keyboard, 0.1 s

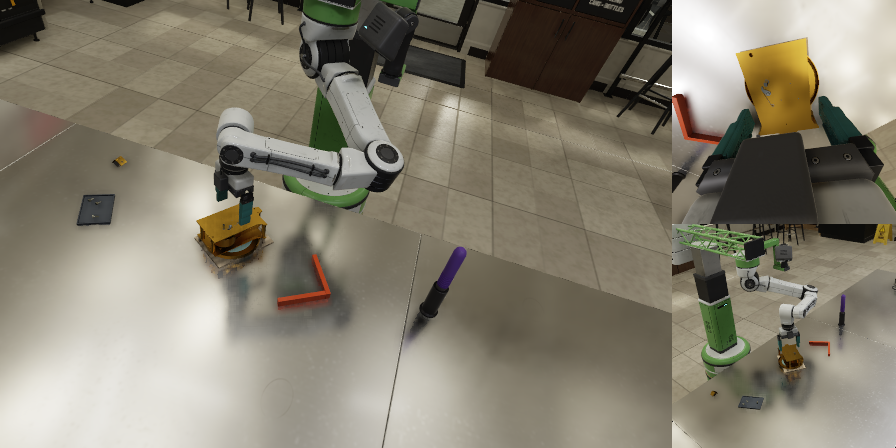R -137 728 793, -2 100 -3, -67 1 74, 94. Base. Camera 846, 12 68 73, 99 -17 0

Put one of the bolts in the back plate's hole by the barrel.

> a21 w1 x39
